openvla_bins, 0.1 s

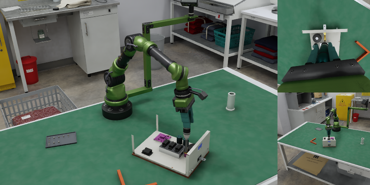R 204 122 1292, 21 90 38, -45 44 -78, 31. Camera 905, -4 -89 -46

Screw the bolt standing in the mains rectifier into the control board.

128 125 127 128 128 128 0
